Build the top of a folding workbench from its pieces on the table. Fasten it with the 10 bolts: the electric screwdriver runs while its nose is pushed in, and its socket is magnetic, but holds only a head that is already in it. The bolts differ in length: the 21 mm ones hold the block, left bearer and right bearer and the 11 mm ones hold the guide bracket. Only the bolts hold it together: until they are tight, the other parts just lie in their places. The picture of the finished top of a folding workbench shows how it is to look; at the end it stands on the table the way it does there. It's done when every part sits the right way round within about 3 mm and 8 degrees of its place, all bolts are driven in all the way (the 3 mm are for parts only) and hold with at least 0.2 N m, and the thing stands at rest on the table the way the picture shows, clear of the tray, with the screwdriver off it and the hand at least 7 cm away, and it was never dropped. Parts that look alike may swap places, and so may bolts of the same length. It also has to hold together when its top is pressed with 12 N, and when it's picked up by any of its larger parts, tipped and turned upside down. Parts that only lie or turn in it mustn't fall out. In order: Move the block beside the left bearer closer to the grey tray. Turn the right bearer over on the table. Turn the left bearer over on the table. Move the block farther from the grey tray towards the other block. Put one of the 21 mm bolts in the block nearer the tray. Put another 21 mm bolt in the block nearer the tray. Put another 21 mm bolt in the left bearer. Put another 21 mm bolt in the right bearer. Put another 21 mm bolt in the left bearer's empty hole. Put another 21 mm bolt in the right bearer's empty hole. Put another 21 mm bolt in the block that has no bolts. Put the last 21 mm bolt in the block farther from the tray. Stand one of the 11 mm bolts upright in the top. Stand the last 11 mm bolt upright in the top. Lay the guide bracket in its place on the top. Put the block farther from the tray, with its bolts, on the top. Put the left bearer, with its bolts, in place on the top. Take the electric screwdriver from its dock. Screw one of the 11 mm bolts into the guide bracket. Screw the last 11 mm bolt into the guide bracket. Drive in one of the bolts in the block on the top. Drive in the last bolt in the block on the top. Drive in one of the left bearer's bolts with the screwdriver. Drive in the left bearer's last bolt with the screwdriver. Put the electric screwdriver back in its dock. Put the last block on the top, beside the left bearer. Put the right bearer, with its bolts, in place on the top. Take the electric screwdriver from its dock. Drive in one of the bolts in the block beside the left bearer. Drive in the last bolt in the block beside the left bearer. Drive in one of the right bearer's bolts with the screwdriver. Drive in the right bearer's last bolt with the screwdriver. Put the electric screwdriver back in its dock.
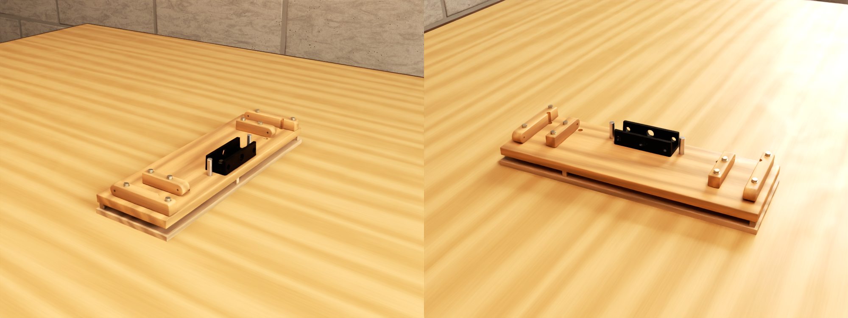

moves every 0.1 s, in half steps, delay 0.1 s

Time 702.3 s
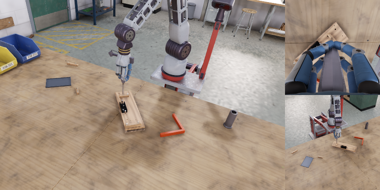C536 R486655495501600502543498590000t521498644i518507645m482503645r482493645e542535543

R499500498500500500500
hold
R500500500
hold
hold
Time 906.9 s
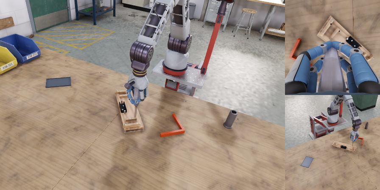C536 R504656448499600503418497558000t520494643i518504646m482502645r482493646e541539514

hold
hold
hold
R500508500
hold
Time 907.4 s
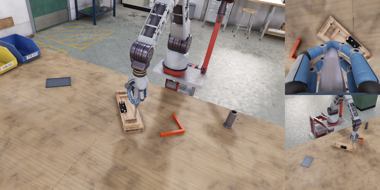C536 R504656448498600503418497558000t520494643i518504646m482502645r482493646e541539514

hold
hold
hold
hold
hold
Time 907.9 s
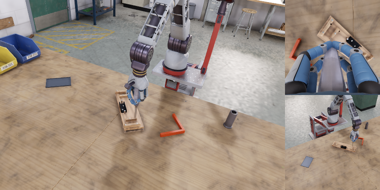C536 R504656448499600503418497558000t520494643i518504646m482502645r482493646e541539514

R500508500
hold
hold
hold
hold
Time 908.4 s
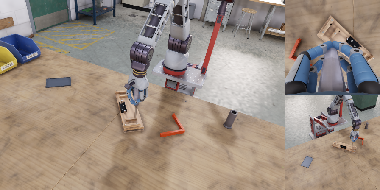C536 R504657448498600503418497558000t520494643i518504646m482502645r482493646e541539514

hold
hold
R500508500
hold
hold
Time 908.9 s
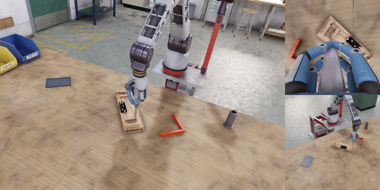C536 R504657448498600503418497558000t520494643i518504646m482502645r482493646e541539514

hold
hold
hold
R501508502
hold
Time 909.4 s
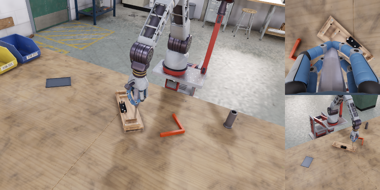C536 R504657448498600503418497558000t520494643i518504646m482502645r482493646e541539514

R500506500
R500506500
hold
R500508500
hold
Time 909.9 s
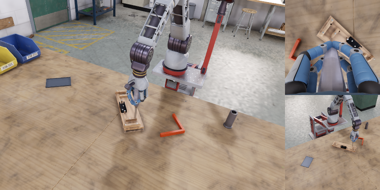C536 R504657448498600503418497558000t520494642i518504646m482502645r482493646e541539514

hold
hold
hold
hold
R501508502
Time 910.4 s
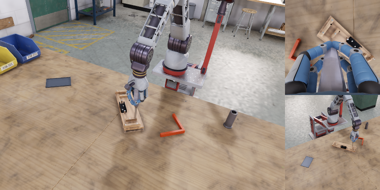C536 R504657448498600503418497557000t520494643i518504645m482503645r482493646e541539514

hold
Rt498519489
hold
hold
hold
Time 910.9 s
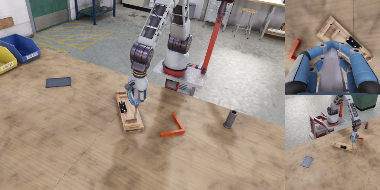C536 R504657448498600502418497558000t520494643i518504646m482503645r482493646e541539514

hold
hold
hold
hold
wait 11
R499504496503500498500
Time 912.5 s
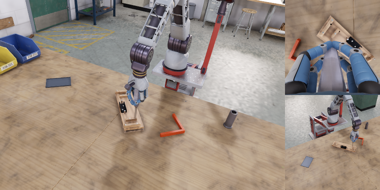C536 R504657448498600502418497558000t520494643i518504646m482503645r482493646e541539514

R500500490509500495500
R495500481517500492500
R490504472524500489500
R485506466530500486500
R483510462533500484500
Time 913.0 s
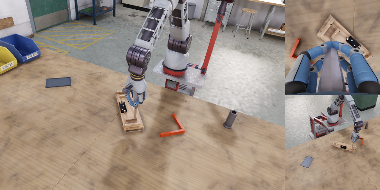C536 R502657445503599514418495557000t520495642i518504646m482503645r482493646e538544507

R483512462535500483500
R486516463535500483500
R490512472527500486500
R495502484517500492500
R502486496503500498500
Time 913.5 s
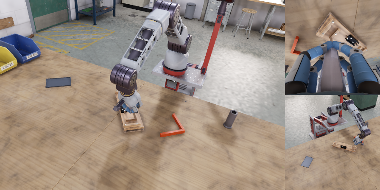C536 R498659437517589543417490555000t520495642i518504646m482503645r482493646e528569488

R505468506492500503500
R506466513488496504500
R502478516491490502500
R503488523493476501500
R505488535493462501500
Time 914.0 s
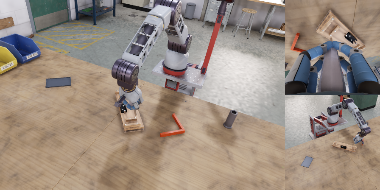C536 R499654438514591539415491552000t520495642i518504646m482502645r482493646e530562492

R506482549490450500500
R503480559488442497500
R502474567486438496500
R501476568489436496500
R499476570489436496500
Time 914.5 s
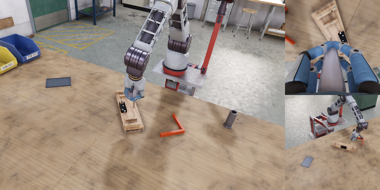C536 R500650451499594533401495510000t520495642i518504646m482502645r482493646e538546505

R496480569489436493500
R493482569491438492500
R491488566491438492500
R488490566491438492500
R486492570491436492500
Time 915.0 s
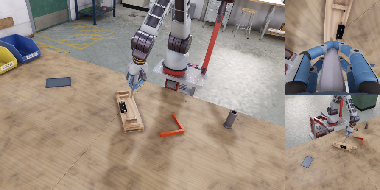C536 R499646469489597520411499454000t520495642i518504646m482502645r482493646e545532525

R486496570491436492500
R485500568491438492500
R482502568493438491500
R480500572495436491500
R476500570495436491500
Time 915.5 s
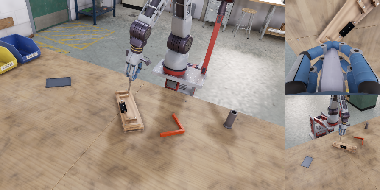C536 R495646487489599504450498413000t520495642i518504646m482502645r482493646e549525542

R474502567496438488500
R476506557497444490500
R480508546499454493500
R488508530501468494500
R492506516500482497500
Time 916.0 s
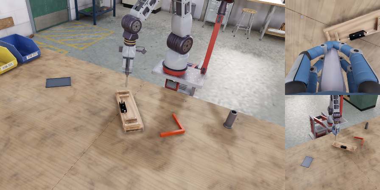C536 R490647503498600497500497400000t520495642i518504646m482502645r482493646e548524550

R497502505502492499500
hold
hold
hold
hold
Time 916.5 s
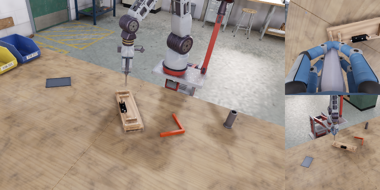C536 R489648505500600497508497400000t520495642i518504646m482502645r482493646e546524550

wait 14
R500500500
R501504502
R504508502
R505514503
R505520503
R504518502
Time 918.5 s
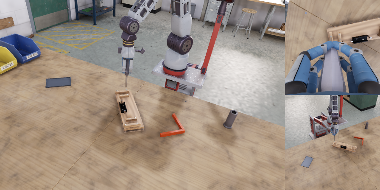C536 R489650505500600497508497400000t520495642i518504646m482502645r482493646e545524550

R500512500
hold
hold
hold
hold
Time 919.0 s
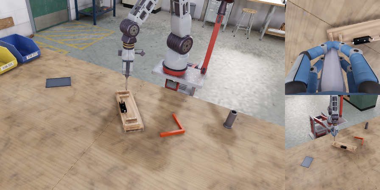C536 R489653506500600497508497400000t520495642i518504646m482502645r482493646e544525548

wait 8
R502500499
R502502499
R500508500e500508500
R500510500
R500510500e503512500
R500496500e500498500
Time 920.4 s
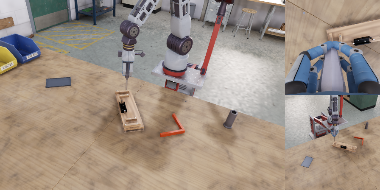C536 R490655505500600497508497400000t520495642i518504646m482502645r482493646e544526548

hold
hold
R500504500
hold
hold
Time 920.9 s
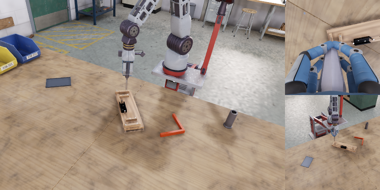C536 R490654506500600498508498400000t520495642i518504646m482502645r482493646e544526548

hold
hold
hold
hold
hold
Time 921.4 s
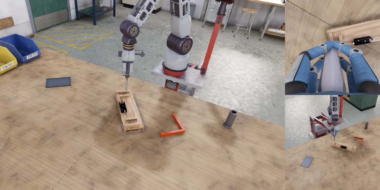C536 R490654506500600498508498400000t520495642i518504646m482502645r482493646e544526548

R497500500500512500500
R496500498500528500500
R497500500500538500500
R497500502500540500500
R498498504500540500500
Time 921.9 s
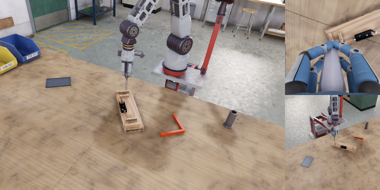C536 R489655505500600498488498401000t520495642i518504646m482502645r482493646e543526548

R500498503500540500500
R502498503501540502500
R504500502501540502500
R503500500500540500500
R502500499500540500500
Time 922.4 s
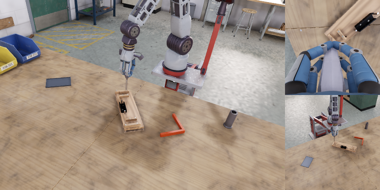C536 R489655506498600498452497412000t520495642i518504646m482502645r482493646e544526548

R502498499500538500500
R500498497500538500500
R500498497500540500500
R499500498502540499500
R497500500502538499500
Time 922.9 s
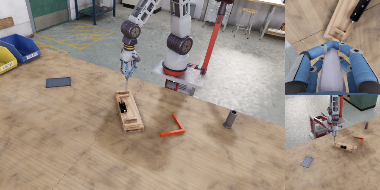C536 R489655506497600499424497435000t520495642i518504646m482502645r482493646e544526548

R496498501500538500500
R497498502500540500500
R497498502499540498500
R497500502499540498500
R499500506500540500500
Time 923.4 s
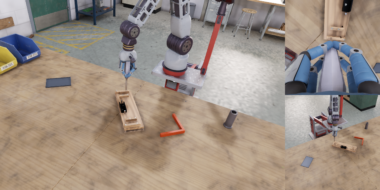C536 R488655506498600500406498466000t520495642i518504646m482502645r482493646e544526548

R501498504501538502500
R502498503501538502500
R503498500500540500500
R503500500500538500500
R502500499500526500500
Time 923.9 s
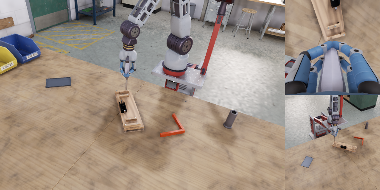C536 R489655507498600501400498502000t520495642i518504646m482502645r482493646e544526548

hold
hold
hold
hold
hold
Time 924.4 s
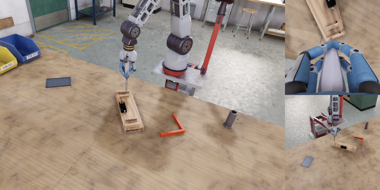C536 R489655507497600501400497509000t520495642i518504646m482502645r482493646e544526548

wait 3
R500500500
R500502500
R500504500
hold
hold
R501506502
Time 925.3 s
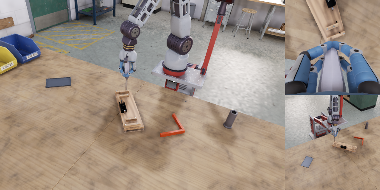C536 R489655506497600501400497509000t520495642i518504646m482502645r482493646e544526547

hold
hold
hold
hold
hold
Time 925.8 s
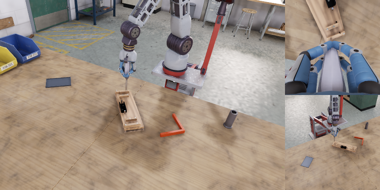C536 R489655507497600500400497509000t520495642i518504646m482502645r482493646e544526547

hold
hold
hold
R500506500
hold
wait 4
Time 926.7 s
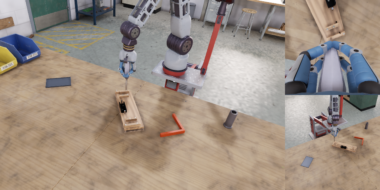C536 R489655506497600501400497509000t520495642i518504646m482502645r482493646e543526547

hold
hold
hold
hold
hold
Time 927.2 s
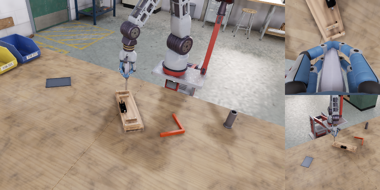C536 R489656506497600501400497509000t520495642i518504646m482502645r482493646e543526547

hold
R501506502
hold
R501504502
hold
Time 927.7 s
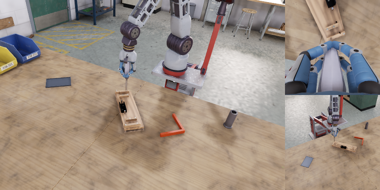C536 R489656507497600501400497509000t520495642i518504646m482502645r482493646e543526547

hold
hold
hold
R502506499
hold
